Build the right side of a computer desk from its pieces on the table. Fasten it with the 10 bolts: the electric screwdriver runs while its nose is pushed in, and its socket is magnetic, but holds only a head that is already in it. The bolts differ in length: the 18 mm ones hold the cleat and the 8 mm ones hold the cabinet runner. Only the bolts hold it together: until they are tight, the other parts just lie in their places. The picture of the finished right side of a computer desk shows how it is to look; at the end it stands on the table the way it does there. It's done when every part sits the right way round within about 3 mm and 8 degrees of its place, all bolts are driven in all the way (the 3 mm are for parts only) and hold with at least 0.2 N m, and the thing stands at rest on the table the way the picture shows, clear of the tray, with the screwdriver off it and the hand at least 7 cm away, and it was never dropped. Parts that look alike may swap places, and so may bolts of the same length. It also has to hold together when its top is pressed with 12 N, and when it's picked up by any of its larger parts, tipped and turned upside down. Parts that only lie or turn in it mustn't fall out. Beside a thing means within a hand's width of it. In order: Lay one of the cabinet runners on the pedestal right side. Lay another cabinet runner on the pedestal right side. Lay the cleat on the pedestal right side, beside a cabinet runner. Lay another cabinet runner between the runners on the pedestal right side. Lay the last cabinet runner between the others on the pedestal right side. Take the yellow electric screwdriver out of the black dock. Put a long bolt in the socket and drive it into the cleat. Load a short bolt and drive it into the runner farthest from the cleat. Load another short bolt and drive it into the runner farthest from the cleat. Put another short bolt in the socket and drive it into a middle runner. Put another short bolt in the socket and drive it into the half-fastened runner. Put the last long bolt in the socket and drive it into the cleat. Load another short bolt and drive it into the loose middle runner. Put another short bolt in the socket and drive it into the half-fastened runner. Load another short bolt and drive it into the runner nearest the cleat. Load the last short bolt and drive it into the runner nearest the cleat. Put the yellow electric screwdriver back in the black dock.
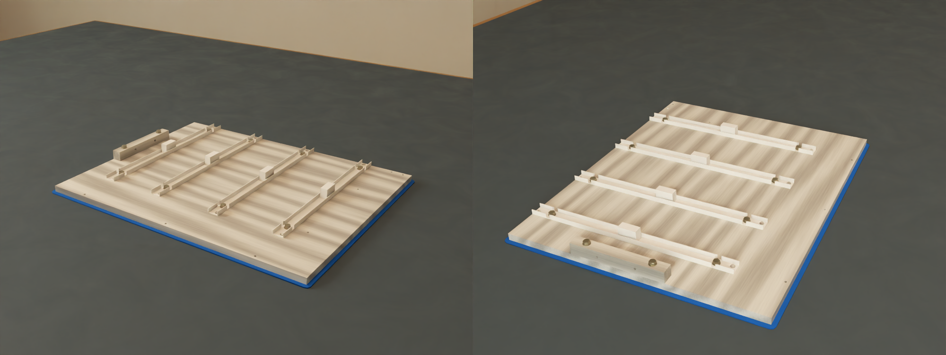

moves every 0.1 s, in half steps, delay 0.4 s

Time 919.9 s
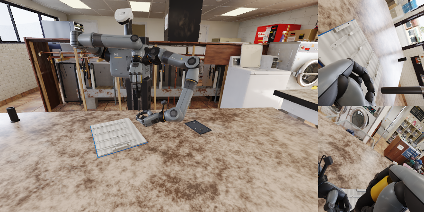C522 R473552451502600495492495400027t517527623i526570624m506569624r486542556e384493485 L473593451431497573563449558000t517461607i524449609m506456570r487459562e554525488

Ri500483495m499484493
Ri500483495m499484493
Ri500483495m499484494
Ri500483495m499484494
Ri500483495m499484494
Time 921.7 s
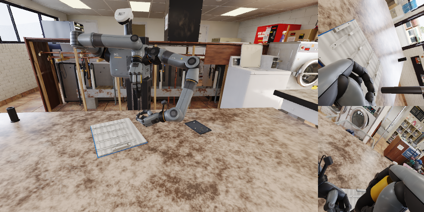C522 R473552451502600495492495400027t517527623i526570624m506570624r486542556e384493485 L473593451431497573563449558000t517461607i524449609m506456570r487459562e554525488

Ri500483495m499484494
Ri500483495m499484494
Ri500483495m499484494
Ri500483495m499484494
Ri500483495m499484494
Ri500483495m499484493
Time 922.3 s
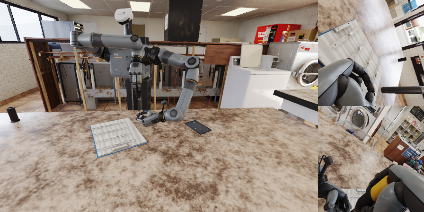C522 R473552451502600495492495400027t517527623i526570624m506570624r486542556e384493485 L473593451431497573563449558000t517461607i524449609m506456570r487459562e554525488

Ri500483495m499484493
Ri500483495m499484493
Ri500483495m499484494
Ri500483495m499484494
Ri500483495m499484494
Ri500483495m499484494
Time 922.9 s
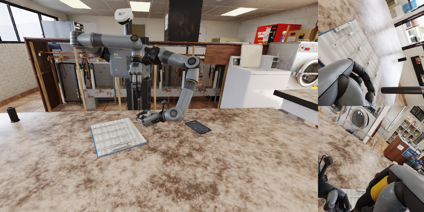C522 R473552451502600495492495400027t517527623i526570624m506569624r486542556e384493485 L473593451431497573563449558000t517461607i524449609m506456570r487459562e554525488

Ri500483495m499484494
Ri500483495m499484494
Ri500483495m499484493
Ri500483495m499484493
Ri500483495m499484494
Ri500483495m499484494
Ri500483495m499484494
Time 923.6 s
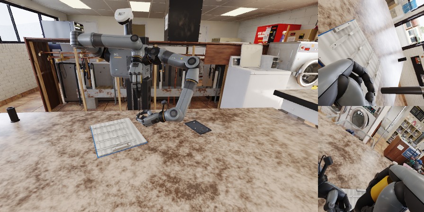C522 R473552451502600495492495400027t517527623i526570624m506570624r486542556e384493485 L473593451431497573563449558000t517461607i524449609m506456570r487459562e554525488

Ri500483495m499484494
Ri500483495m499484494
Ri500483495m499484494
Ri500483495m499484493
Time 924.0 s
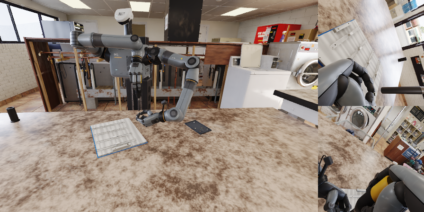C522 R473552451502600495492495400027t517527623i526570624m506570624r486542556e384493485 L473593451431497573563449558000t517461607i524449609m506456570r487459562e554525488

Ri500483495m499484493
Ri500483495m499484494
Ri500483495m499484494
Ri500483495m499484494
Ri500483495m499484494
Ri500483495m499484494
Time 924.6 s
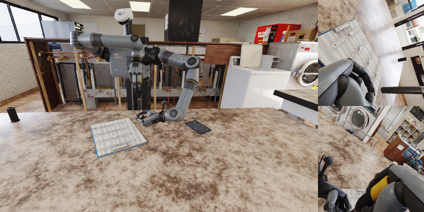C522 R473552451502600495492495400027t517527623i526570624m506569624r486542556e384493485 L473593451431497573563449558000t517461607i524449609m506456570r487459562e554525488

Ri500483495m499484494
Ri500483495m499484494
Ri500483495m499484494
Ri500483495m499484493
Ri500483495m499484493
Ri500483495m499484494
Ri500483495m499484494
Ri500483495m499484494
Ri500483495m499484494
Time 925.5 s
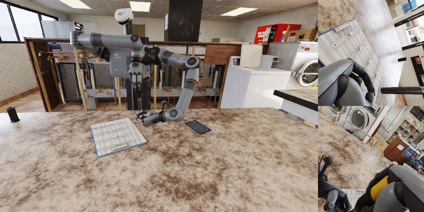C522 R473552451502600495492495400027t517527623i526570624m506570624r486542556e384493485 L473593451431497573563449558000t517461607i524449609m506456570r487459562e554525488

Ri500483495m499484494
Ri500483495m499484494
Ri500483495m499484494
Ri500483495m499484494
Ri500483495m499484494
R501500503i500483495m499484494
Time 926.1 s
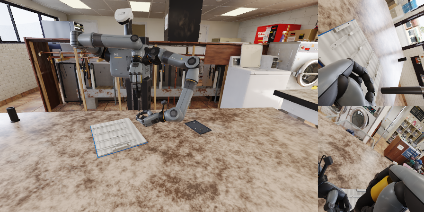C522 R473552451502600495492495400027t517527623i526570624m506570624r486542556e384493485 L473593451431497573563449558000t517461607i524449609m506456570r487459562e554525488

R504506506i500483495m499484493
R505512507t503533487i500483495m499484493
R504510506i500483495m499484494
R501506503i500483495m499484494
R499502502i500483495m499484494
R499502502t505533487i500483495m499483493
R500500500i500483495m499483493
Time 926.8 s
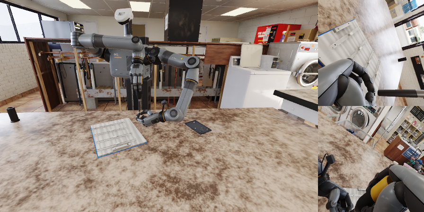C522 R474554452502600495492495400027t516527623i526570624m506570624r486542556e386494485 L473593451431497573563449558000t517461607i524449609m506456570r487459562e554525488

R501498498500498500500i500483495m499483493
R500496500500492500500i500483495m499483493
R497498505500488500500i500483495m499483493
R494498504500486500500i500483495m499483493
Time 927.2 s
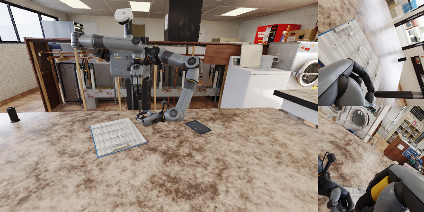C522 R474555452502600495492495400027t516527623i526570624m506570624r486542556e386495485 L473593451431497573563448558000t517461607i524449609m506456570r487459562e554525488

R493498501500488500500i500483495m499483493
R498498499500492500500i500483495m499483493
R504498497i500483495m499483493
R504498502i500483495m499483493
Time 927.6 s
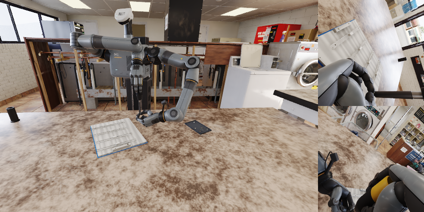C522 R473555453502600495499495400027t516527623i526570624m506570624r486542556e384495485 L473593451431497573563449558000t517461607i524449609m506456570r487459562e554525488

R500498504500502500500i500483495m499483493
R497498501500508500500i500483495m499483493
R495498497500512500500t505533487i500483495m499483493
R501496498500512500500i500483495m499483493 L500498500
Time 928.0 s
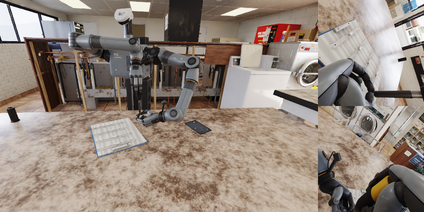C522 R473555452503600495504495400027t516527623i526570624m506570624r486542556e382495485 L473593451431497573563448558000t517461607i524449609m506456570r487459562e554525488

R506498501499514502500i500483495m499483493
R505498504499516502500i500483495m499483493
R499498506498516499500i500483495m499483493
R499500502498514499500i500483495m499483493
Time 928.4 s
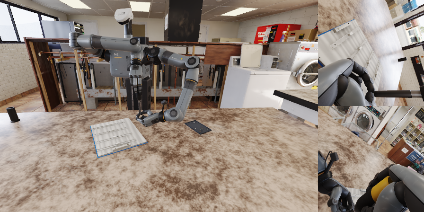C522 R473555452502600495497495400027t517527623i526570624m506570624r486542556e383495485 L473593451431497573563448558000t517461607i524449609m506456570r487459562e554525488

R499500497500512500500i500483495m499484493
R501500498502508501500i500483495m499484493 L499500502
R504500502500504500500i500483495m499484493
R502500505i500483495m499484494
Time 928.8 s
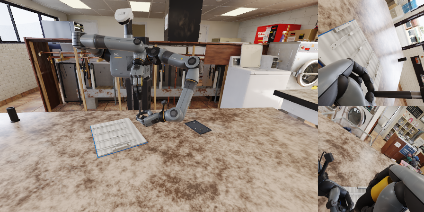C522 R474555453502600494486494401027t517527623i526570624m506570624r486542556e387494485 L473593451431497573563449558000t517461607i524449609m506456570r487459562e554525488

R496498505500498500500i500483495m499484494
R494498499500492500500i500483495m499484494
R498498495500488500500i500483495m499484494
R501500498500486500500i500483495m499484494e487508498
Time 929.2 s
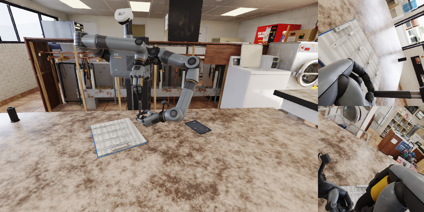C522 R474556453501600494481495402027t517527623i526570624m506570624r486542556e390494485 L473593451431497573563448558000t517461607i524449609m506456570r487459562e554525488

R501500503500486500500i500483495m499483493
Ri500483495m499483493
Ri500483495m499484493
R499496502i500483495m499484494 L500498500
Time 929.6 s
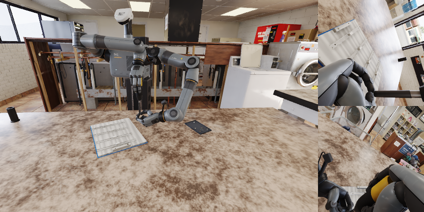C522 R473556452502600495487495401027t517527623i526570624m506570624r486542556e388494485 L473593451431497573563448558000t517461607i524449609m506456570r487459562e554525488

R500492500i500483495m499484494
R500488500i500483495m499484494
R500484500i500483495m499484493
R497480501i500483495m499484493
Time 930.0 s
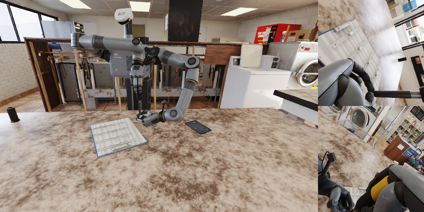C522 R473556453502600495492495400027t517527623i526570624m506570624r486542556e386495485 L473593451431497573563448558000t517461607i524449609m506456570r487459562e554525488

R495482497i500483495m499484493 Li500501500
R493488497i500483495m499484494 Lt500499500
R495494497i500483495m499484494
Ri500483495m499484494
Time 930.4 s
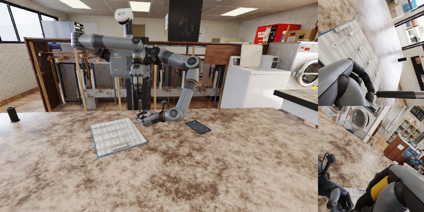C522 R474554452502600495492495400027t517527623i526570624m506570624r486542556e386495485 L473593451431497573563449558000t518461607i524450608m506456570r487459562e554525488

Ri500483495m499484494 Lt500499500
Ri500483495m499484494
Ri500483495m499484494
Ri500483495m499484494 Lt500499499
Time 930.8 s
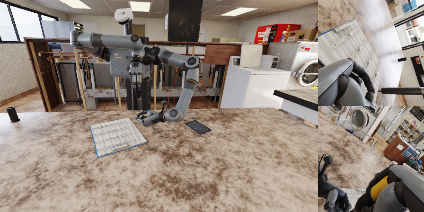C522 R472552452502600495492495400027t517527623i526570624m506570624r486542556e384494485 L473593451431497573563448558000t518460607i524451608m506456570r487459562e554525488

Ri500483495m499484493
Ri500483495m499484493
Ri500483495m499484494
Ri500483495m499484494
Ri500483495m499484494
Ri500483495m499484494
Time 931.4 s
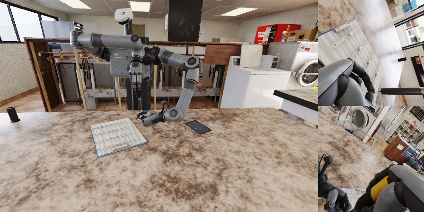C522 R472552452502600495492495400027t517527623i526570624m506570624r486542556e385494485 L473593451431497573563448558000t517460607i524451608m506456570r487459562e554525488

Ri500483495m499484494
Ri500483495m499484494
Ri500483495m499484493
Ri500483495m499484493
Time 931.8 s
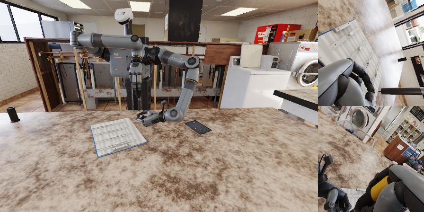C522 R472552452502600495492495400027t517527623i526570624m506570624r486542556e385494485 L473593451431497573563448558000t517460607i524451608m506456570r487459562e554525488

Ri500483495m499484494
Ri500483495m499484494
Ri500483495m499484494
Ri500483495m499484494
Ri500483495m499484494
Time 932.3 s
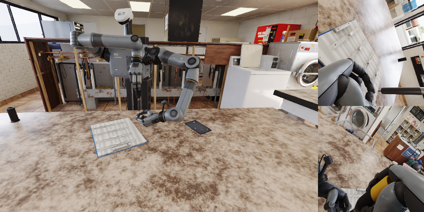C522 R473552452502600495492495400027t517527623i526570624m506570624r486542556e385494485 L473593451431497573563448558000t517460607i524451608m506456570r487459562e554525488

Ri500483495m499484494
Ri500483495m499484494
Ri500483495m499484494
Ri500483495m499484493
Ri500483495m499484493
Ri500483495m499484494
Ri500483495m499484494
Ri500483495m499484494
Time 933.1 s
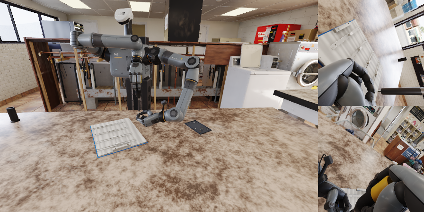C522 R473552452502600495492495400027t517527623i526570624m506570624r486542556e385494485 L473593451431497573563449558000t517460607i524451608m506456570r487459562e554525488

Ri500483495m499484494
Ri500483495m499484494
Ri500483495m499484494
Ri500483495m499484494
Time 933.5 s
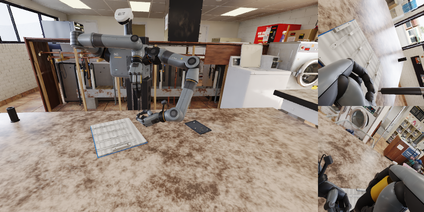C522 R472552452502600495492495400027t517527623i526570624m506570624r486542556e385494485 L473593451431497573563448558000t517460607i524451608m506456570r487459562e554525488

Ri500483495m499484494
Ri500483495m499484493
Ri500483495m499484493
Ri500483495m499484494
Ri500483495m499484494
Ri500483495m499484494
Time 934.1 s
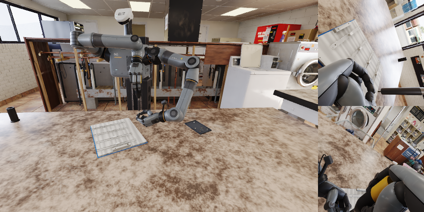C522 R472552452502600495492495400027t517527623i526570624m506570624r486542556e385494485 L473593451431497573563449558000t517460607i524451608m506456570r487459562e554525488

Ri500483495m499484494
Ri500483495m499484494
Ri500483495m499484494
Ri500483495m499484494
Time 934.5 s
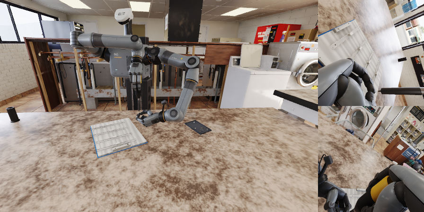C522 R472552452502600495492495400027t517527623i526570624m506570624r486542556e385494485 L473593451431497573563449558000t517460607i524451608m506456570r487459562e554525488

Ri500483495m499484494
Ri500483495m499484494
Ri500483495m499484493
Ri500483495m499484493
Ri500483495m499484494
Ri500483495m499484494
Ri500483495m499484494
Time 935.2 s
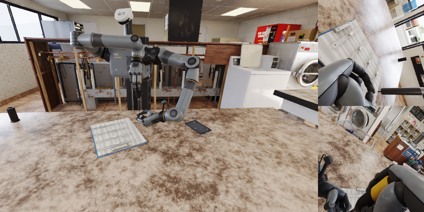C522 R473552452502600495492495400027t517527623i526570624m506570624r486542556e385494485 L473593451431497573563449558000t517460607i524451608m506456570r487459562e554525488

Ri500483495m499484494
Ri500483495m499484494
Ri500483495m499484494
Ri500483495m499484494
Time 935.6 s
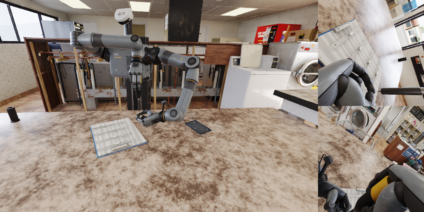C522 R473552452502600495492495400027t517527623i526570624m506570624r486542556e385494485 L473593451431497573563449558000t517460607i524451608m506456570r487459562e554525488

Ri500483495m499484494
Ri500483495m499484494
Ri500483495m499484493
Ri500483495m499484493
Ri500483495m499484494
Ri500483495m499484494
Ri500483495m499484494
Ri500483495m499484494
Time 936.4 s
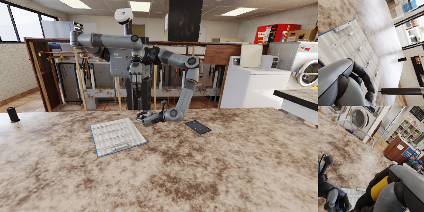C522 R473552452502600495492495400027t517527623i526570624m506570624r486542556e385494485 L473593451431497573563449558000t517460607i524451608m506456570r487459562e554525488

Ri500483495m499484494
Ri500483495m499484494
Ri500483495m499484494
Ri500483495m499484494
Ri500483495m499484494
Ri500483495m499484494
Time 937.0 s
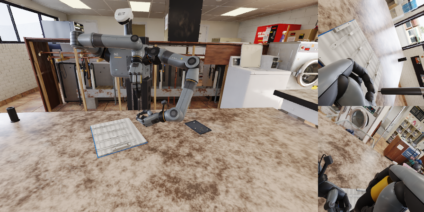C522 R473552452502600495492495400027t517527623i526570624m506570624r486542556e385494485 L473593451431497573563449558000t517460607i524451608m506456570r487459562e554525488

Ri500483495m499484494
Ri500483495m499484493
Ri500483495m499484493
Ri500483495m499484494
Ri500483495m499484494
Ri500483495m499484494
Ri500483495m499484494
Ri500483495m499484494
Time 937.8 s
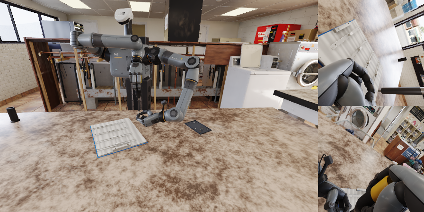C522 R472552452502600495492495400027t517527623i526570624m506570624r486542556e385494485 L473593451431497573563449558000t517460607i524451608m506456570r487459562e554525488

Ri500483495m499484494
Ri500483495m499484494
Ri500483495m499484494
Ri500483495m499484494
Ri500483495m499484494
Ri500483495m499484494
Ri500483495m499484493
Ri500483495m499484493
Ri500483495m499484494
Ri500483495m499484494
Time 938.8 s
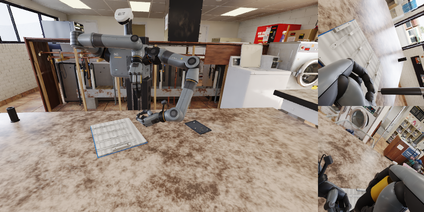C522 R473552452502600495492495400027t517527623i526570624m506570624r486542556e385494485 L473593451431497573563449558000t517460607i524451608m506456570r487459562e554525488

Ri500483495m499484494
Ri500483495m499484494
Ri500483495m499484494
Ri500483495m499484494
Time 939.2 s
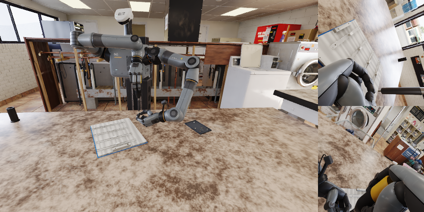C522 R472552452502600495492495400027t517527623i526570624m506570624r486542556e385494485 L473593451431497573563449558000t517460607i524451608m506456570r487459562e554525488

Ri500483495m499484494
Rt505533487i500483495m499484494
Ri500483495m499484494
Ri500483495m499484494
Ri500483495m499484494
Ri500483495m499484494
Ri500483495m499484494
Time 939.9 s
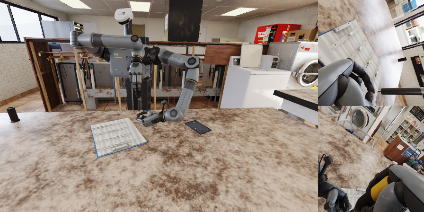C522 R473552452502600495492495400027t517527623i526570624m506570624r486542556e385494485 L473593451431497573563448558000t517460607i524451608m506456570r487459562e554525488

Ri500483495m499484494
Ri500483495m499484494
Ri500483495m499484494
Ri500483495m499484494
Ri500483495m499484494
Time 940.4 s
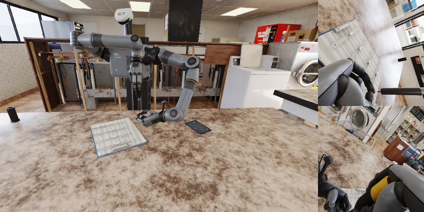C522 R473552452502600495492495400027t518527623i526570624m506569624r486542556e385494485 L473593451431497573563448558000t517460607i524451608m506456570r487459562e554525488

R498496499i500483495m499484494 L504500497t500499500
R500492500i500483495m499484494 L513506486t500501500i500497500m500500501r500500501
R500488500i500483495m499484494 L524508478496506500500t500504500i501493500m500500503r500501503
R498484499i500483495m499484494 L536506477478516500500t500506501i501491501m500500505r500501504
R494484499t504533487i500483495m499484494 L541504480462528501500e485498481
R484490497i500483495m499484494 L535500488453534501500t500503500
R475498492i500483495m499484494 L528498498450534498500i500499500
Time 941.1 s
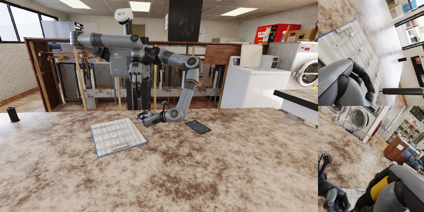C522 R472551452502600495492495400027t518527623i526570624m506569624r486542556e384493486 L475594449432498573564449558000t517461607i524449608m506456571r487459563e553526487

R469504490i500483495m499484494 L530498503449534495500
R469506491i500483495m499484494 L531496504449536495500
R469508487t503533487i500483495m499484494 L532498507449534495500
R467510486i500483495m499484494 L532498507448532493500
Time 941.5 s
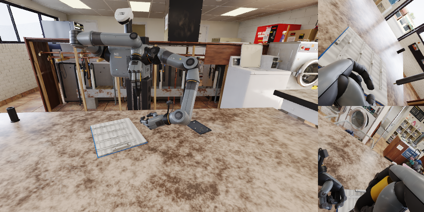C522 R470549451502600495492495400027t518527623i526570624m506569624r486542556e381492486 L484596446448521583576466556001t517466608i525441609m506456575r487460566e551525484

R464510487i500483495m499484493 L534498508447532490500
R462510486i500483495m499484493 L534498508448532488500
R462510486i500483495m499484493 L531496509449532486500
R462510486i500484495m499484493 L532496511449534486500
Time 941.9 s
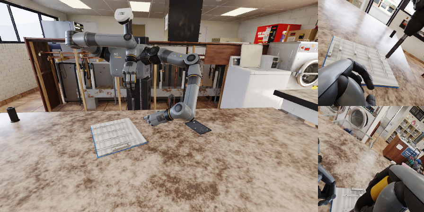C522 R464551448502600495492495400027t517527623i526570624m506569624r486542556e377493486 L490596447469551580587481546001t517466607i525441609m506456575r487460566e552520486

R464510487i500484495m499484493 L535498515450534484500
R464510487i500484495m499484494 L537500516452532484500
R463510489i500484496m499484494 L540502513453534482500
R463510489i500484496m499484494 L543502512454536480500
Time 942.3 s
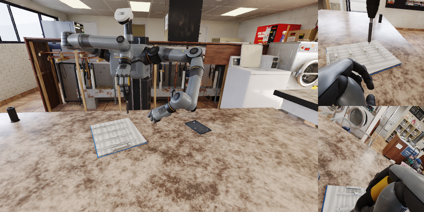C522 R455554444502600495492495400027t517527623i526570624m506570624r486542556e368495488 L500597448495584554596488527001t517466607i525441609m506456575r487460566e557508494

R463512489i500484495m499484493 L546504511455536478500
R464512487502500501500i500483495m499483493 L548504512458538477500
R464510487i500483495m499483493 L549504513461540475500
R464510487500500500500t505533487i500484495m499484493 L550506511467542473500
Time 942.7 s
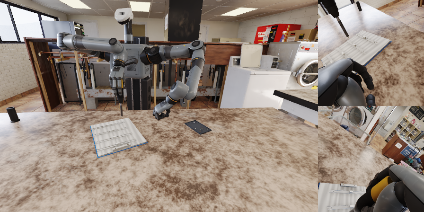C522 R447557441502600495492495400027t517527623i526570624m506570624r486542556e361496490 L509598450518597518598481507001t517466607i525441609m506456575r487460566e560499503

R464510487i500484495m499484493 L552508512472544471500
R464508487i500484495m499484493 L551510514476546471500
R465506485i500483496m499484494 L552510512482548469500
R467508486i500483496m499484494 L556510509489550468500
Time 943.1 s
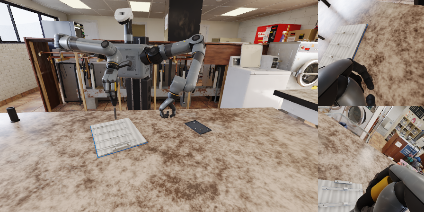C522 R439560438501600495492496400027t517527623i526570624m506570624r486542556e355498493 L520599451535591479592462487001t517466607i525441609m506456575r487460566e561491512

R465510485i500483495m499484494 L556510507498552468500
R464512487i500483495m499484494 L558508508504552469500
R461510488i500483495m499484494 L556506507512552470500
R463508489t503533487i500483495m499484494 L551504505518552471500
